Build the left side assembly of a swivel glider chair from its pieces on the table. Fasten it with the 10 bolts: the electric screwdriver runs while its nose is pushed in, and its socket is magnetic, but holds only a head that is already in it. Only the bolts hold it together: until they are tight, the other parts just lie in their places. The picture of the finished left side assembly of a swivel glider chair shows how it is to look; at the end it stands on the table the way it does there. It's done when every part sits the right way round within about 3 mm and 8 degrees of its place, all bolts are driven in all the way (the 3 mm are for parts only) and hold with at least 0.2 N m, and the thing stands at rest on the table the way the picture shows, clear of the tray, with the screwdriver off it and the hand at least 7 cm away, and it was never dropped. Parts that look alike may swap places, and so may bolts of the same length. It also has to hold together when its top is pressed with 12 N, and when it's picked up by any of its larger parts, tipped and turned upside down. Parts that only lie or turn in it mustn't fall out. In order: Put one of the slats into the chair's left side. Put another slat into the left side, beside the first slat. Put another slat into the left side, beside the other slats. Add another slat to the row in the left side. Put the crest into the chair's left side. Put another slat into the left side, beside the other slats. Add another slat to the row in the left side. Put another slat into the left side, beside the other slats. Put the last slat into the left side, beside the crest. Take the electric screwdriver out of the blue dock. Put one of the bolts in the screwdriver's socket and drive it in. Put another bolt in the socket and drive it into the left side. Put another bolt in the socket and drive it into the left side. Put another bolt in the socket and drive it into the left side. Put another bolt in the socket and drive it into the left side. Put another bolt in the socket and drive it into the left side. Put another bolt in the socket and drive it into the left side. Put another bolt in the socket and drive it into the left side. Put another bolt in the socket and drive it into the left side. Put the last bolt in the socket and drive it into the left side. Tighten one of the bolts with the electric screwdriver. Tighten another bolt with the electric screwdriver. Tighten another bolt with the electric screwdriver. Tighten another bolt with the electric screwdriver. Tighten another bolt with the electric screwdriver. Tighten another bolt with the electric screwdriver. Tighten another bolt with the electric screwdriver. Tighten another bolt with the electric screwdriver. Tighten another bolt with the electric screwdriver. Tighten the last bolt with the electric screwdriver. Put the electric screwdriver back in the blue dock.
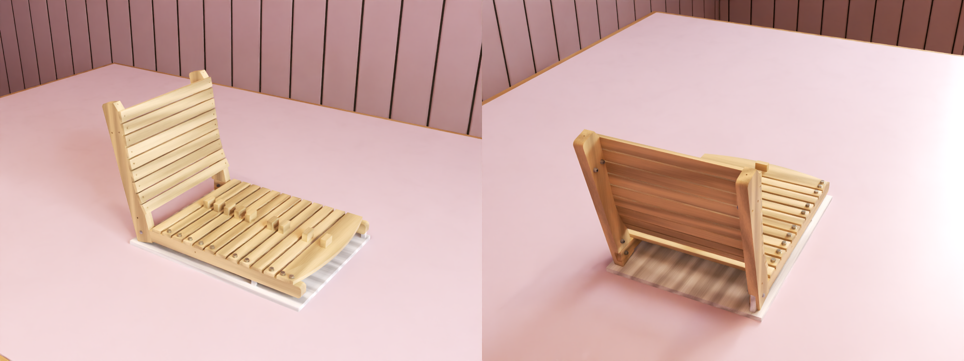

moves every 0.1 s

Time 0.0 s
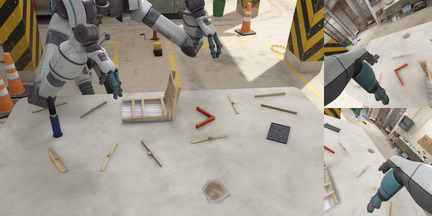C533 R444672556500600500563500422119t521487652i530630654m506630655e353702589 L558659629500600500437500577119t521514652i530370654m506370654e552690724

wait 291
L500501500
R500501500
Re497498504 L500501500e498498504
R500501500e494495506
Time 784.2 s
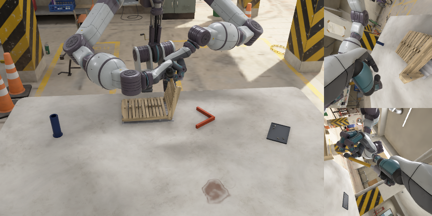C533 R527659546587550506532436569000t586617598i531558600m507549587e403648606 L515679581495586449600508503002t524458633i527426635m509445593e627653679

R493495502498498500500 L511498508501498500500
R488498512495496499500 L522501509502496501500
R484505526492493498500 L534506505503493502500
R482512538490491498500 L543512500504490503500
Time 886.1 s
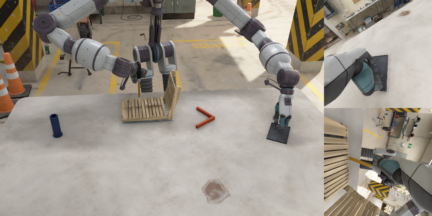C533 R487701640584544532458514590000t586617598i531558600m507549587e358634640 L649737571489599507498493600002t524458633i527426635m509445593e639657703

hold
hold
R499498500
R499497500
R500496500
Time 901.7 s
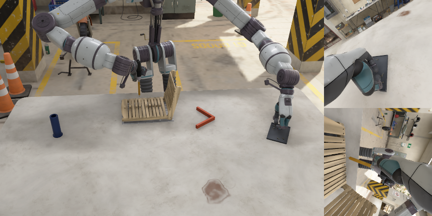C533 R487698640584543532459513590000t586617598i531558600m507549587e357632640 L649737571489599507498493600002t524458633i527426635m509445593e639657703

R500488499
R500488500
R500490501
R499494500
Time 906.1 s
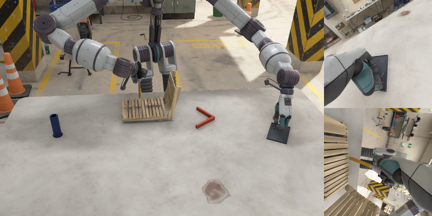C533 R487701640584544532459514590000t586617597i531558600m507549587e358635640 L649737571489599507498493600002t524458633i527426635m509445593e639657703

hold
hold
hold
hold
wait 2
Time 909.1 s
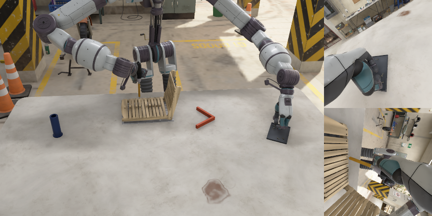C533 R487701640584544532459514590000t586617598i531558600m507549587e358634640 L649737571489599507498493600002t524458633i527426635m509445593e639657703

R499497500
hold
R499499501
hold
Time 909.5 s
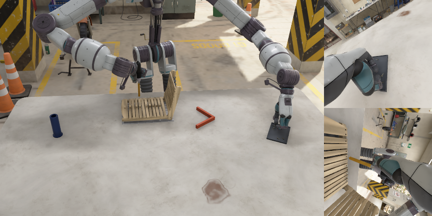C533 R487700640584543532459514590000t586617598i531558600m507549587e357633640 L649737571489599507498493600002t524458633i527426635m509445593e639657703

R500499500
hold
hold
hold
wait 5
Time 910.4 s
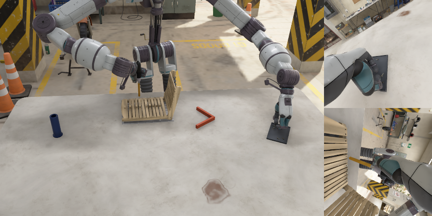C533 R487700640584543532459514590000t586617598i531558600m507549587e357633640 L649737571489599507498493600002t524458633i527426635m509445593e639657703

hold
hold
hold
hold
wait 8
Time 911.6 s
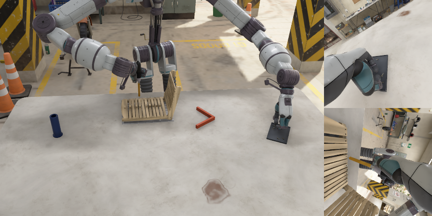C533 R487700640584543532459514590000t586617598i531558600m507549587e357633640 L649737571489599507498493600002t524458633i527426635m509445593e639657703

hold
hold
hold
hold
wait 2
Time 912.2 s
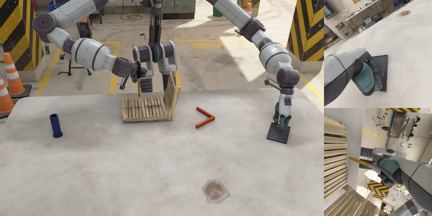C533 R487700640584543532459514590000t586617598i531558600m507549587e357633640 L649737571489599507498493600002t524458633i527426635m509445593e639657703

hold
hold
hold
hold
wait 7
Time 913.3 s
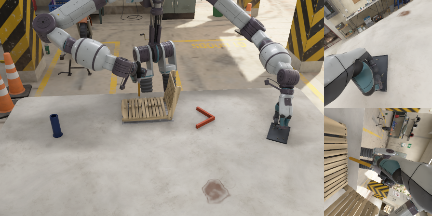C533 R487700640584543532459514590000t586617598i531558600m507549587e357633640 L649737571489599507498493600002t524458633i527426635m509445593e639657703

hold
hold
hold
hold
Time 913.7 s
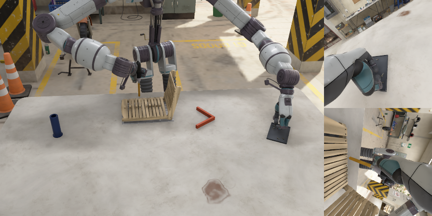C533 R487700640584543532459514590000t586617598i531558600m507549587e357633640 L649737571489599507498493600002t524458633i527426635m509445593e639657703

hold
hold
hold
hold
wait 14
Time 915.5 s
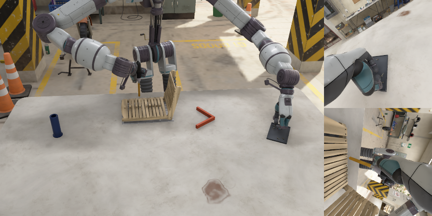C533 R487700640584543532459514590000t586617598i531558600m507549587e357633640 L649737571489599507498493600002t524458633i527426635m509445593e639657703

hold
hold
hold
hold
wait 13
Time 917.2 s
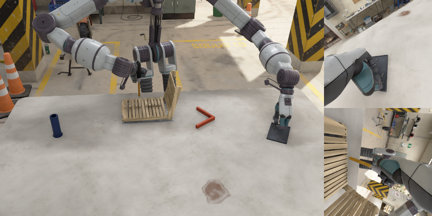C533 R487700640584543532459514590000t586617598i531558600m507549587e357633640 L649737571489599507498493600002t524458633i527426635m509445593e639657703

hold
hold
hold
hold
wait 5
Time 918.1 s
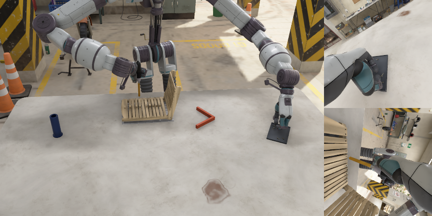C533 R487700640584543532459514590000t586617598i531558600m507549587e357633640 L649737571489599507498493600002t524458633i527426635m509445593e639657703

hold
hold
hold
hold
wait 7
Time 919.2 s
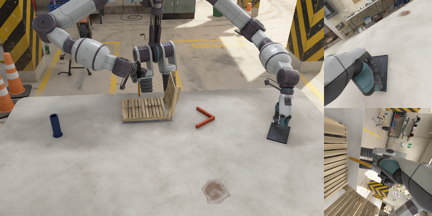C533 R487700640584543532459514590000t586617598i531558600m507549587e357633640 L649737571489599507498493600002t524458633i527426635m509445593e639657703

hold
hold
hold
hold
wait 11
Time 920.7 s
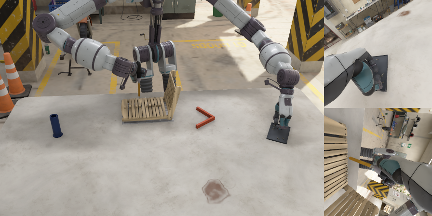C533 R487700640584543532459514590000t586617598i531558600m507549587e357633640 L649737571489599507498493600002t524458633i527426635m509445593e639657703

hold
hold
hold
hold
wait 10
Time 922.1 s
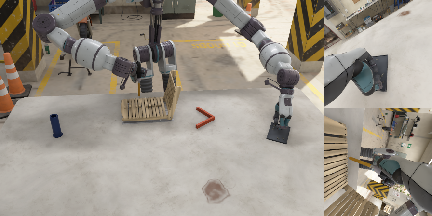C533 R487700640584543532459514590000t586617598i531558600m507549587e357633640 L649737571489599507498493600002t524458633i527426635m509445593e639657703

hold
hold
hold
hold
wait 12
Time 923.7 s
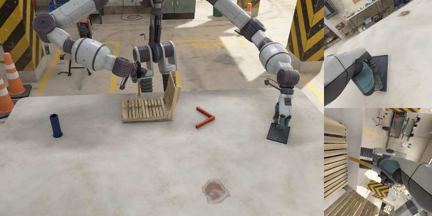C533 R487700640584543532459514590000t586617598i531558600m507549587e357633640 L649737571489599507498493600002t524458633i527426635m509445593e639657703

hold
hold
hold
hold
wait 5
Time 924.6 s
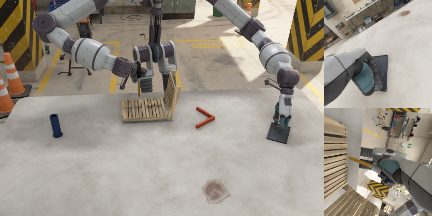C533 R487700640584543532459514590000t586617598i531558600m507549587e357633640 L649737571489599507498493600002t524458633i527426635m509445593e639657703

hold
hold
hold
hold
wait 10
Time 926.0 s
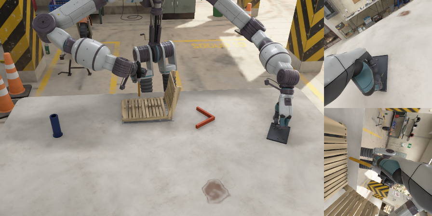C533 R487700640584543532459514590000t586617598i531558600m507549587e357633640 L649737571489599507498493600002t524458633i527426635m509445593e639657703

hold
hold
hold
hold
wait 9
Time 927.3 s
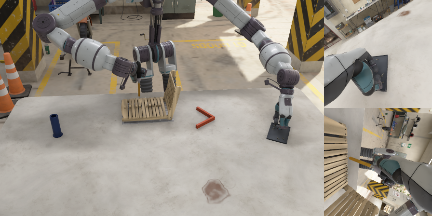C533 R487700640584543532459514590000t586617598i531558600m507549587e357633640 L649737571489599507498493600002t524458633i527426635m509445593e639657703

hold
hold
hold
hold
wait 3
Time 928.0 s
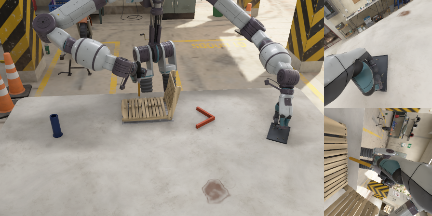C533 R487700640584543532459514590000t586617598i531558600m507549587e357633640 L649737571489599507498493600002t524458633i527426635m509445593e639657703

hold
hold
hold
hold
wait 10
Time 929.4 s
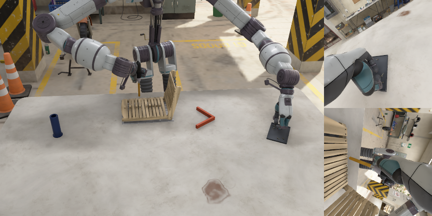C533 R487700640584543532459514590000t586617598i531558600m507549587e357633640 L649737571489599507498493600002t524458633i527426635m509445593e639657703

hold
hold
hold
hold
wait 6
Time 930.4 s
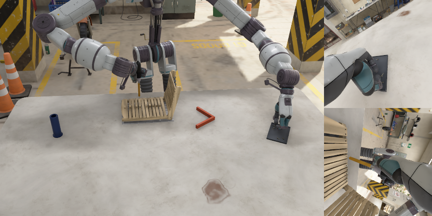C533 R487700640584543532459514590000t586617598i531558600m507549587e357633640 L649737571489599507498493600002t524458633i527426635m509445593e639657703

hold
hold
hold
hold
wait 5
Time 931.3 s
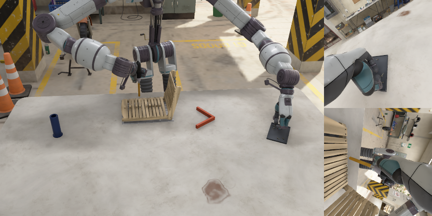C533 R487700640584543532459514590000t586617598i531558600m507549587e357633640 L649737571489599507498493600002t524458633i527426635m509445593e639657703

hold
hold
hold
hold
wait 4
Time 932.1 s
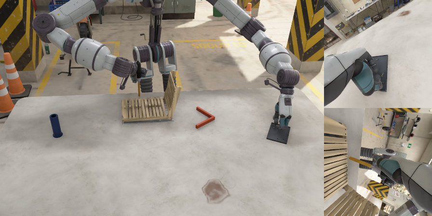C533 R487700640584543532459514590000t586617598i531558600m507549587e357633640 L649737571489599507498493600002t524458633i527426635m509445593e639657703

hold
hold
hold
hold
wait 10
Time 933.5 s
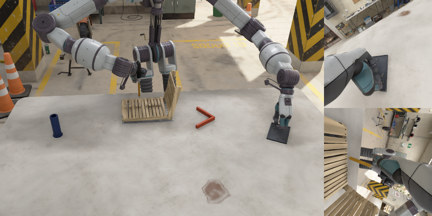C533 R487700640584543532459514590000t586617598i531558600m507549587e357633640 L649737571489599507498493600002t524458633i527426635m509445593e639657703

hold
hold
hold
hold
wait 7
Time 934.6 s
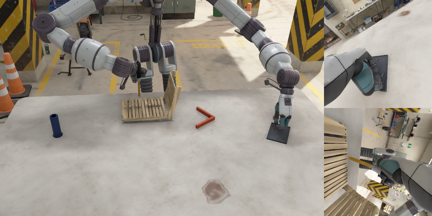C533 R487700640584543532459514590000t586617598i531558600m507549587e357633640 L649737571489599507498493600002t524458633i527426635m509445593e639657703

hold
hold
hold
hold
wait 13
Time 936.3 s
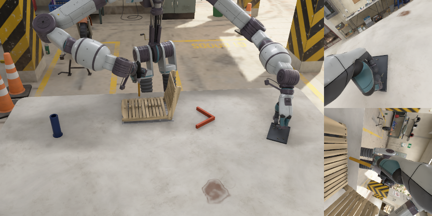C533 R487700640584543532459514590000t586617598i531558600m507549587e357633640 L649737571489599507498493600002t524458633i527426635m509445593e639657703

hold
hold
hold
hold
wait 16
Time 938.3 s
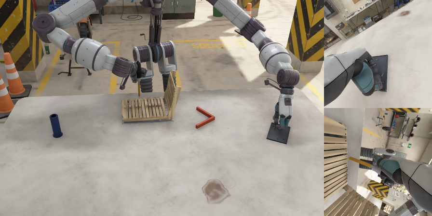C533 R487700640584543532459514590000t586617598i531558600m507549587e357633640 L649737571489599507498493600002t524458633i527426635m509445593e639657703

hold
hold
hold
hold
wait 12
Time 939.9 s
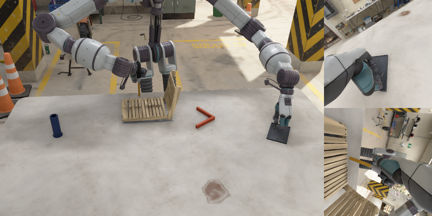C533 R487700640584543532459514590000t586617598i531558600m507549587e357633640 L649737571489599507498493600002t524458633i527426635m509445593e639657703

hold
hold
hold
hold
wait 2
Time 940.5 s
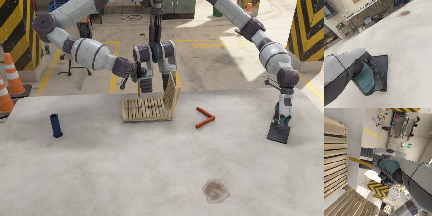C533 R487700640584543532459514590000t586617598i531558600m507549587e357633640 L649737571489599507498493600002t524458633i527426635m509445593e639657703

hold
hold
hold
hold
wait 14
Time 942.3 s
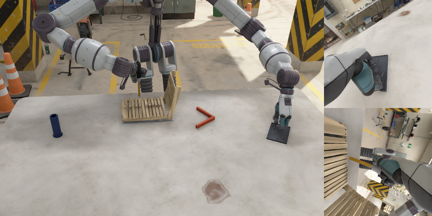C533 R487700640584543532459514590000t586617598i531558600m507549587e357633640 L649737571489599507498493600002t524458633i527426635m509445593e639657703

hold
hold
hold
hold
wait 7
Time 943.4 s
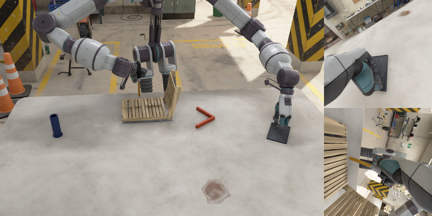C533 R487700640584543532459514590000t586617598i531558600m507549587e357633640 L649737571489599507498493600002t524458633i527426635m509445593e639657703

hold
hold
hold
hold
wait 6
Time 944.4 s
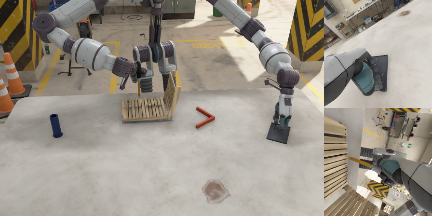C533 R487700640584543532459514590000t586617598i531558600m507549587e357633640 L649737571489599507498493600002t524458633i527426635m509445593e639657703

hold
hold
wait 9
R500500499
hold
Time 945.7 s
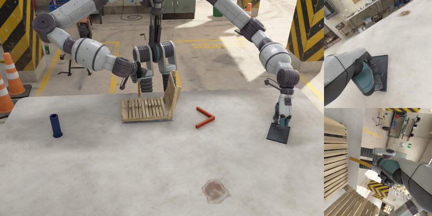C533 R487700640584543532459514590000t586617598i531558600m507549587e357633640 L649737571489599507498493600002t524458633i527426635m509445593e639657703

R500501499
R500501499
hold
hold
R499500500
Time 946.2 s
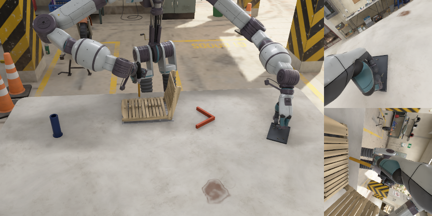C533 R487701640584543532459514590000t586617598i531558600m507549587e358634640 L649737571489599507498493600002t524458633i527426635m509445593e639657703

R499501499
hold
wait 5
R499500500
hold
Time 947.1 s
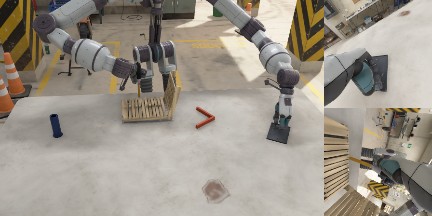C533 R486701639584543532459514590000t586617598i531558600m507549587e358634640 L649737571489599507498493600002t524458633i527426635m509445593e639657703

hold
R501499500
R501499501
hold
hold
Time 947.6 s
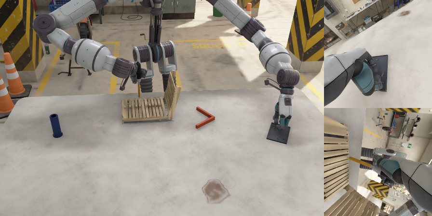C533 R487701640584543532459514590000t586617598i531558600m507549587e358634640 L649737571489599507498493600002t524458633i527426635m509445593e639657703

hold
R499500500
R500501499
hold
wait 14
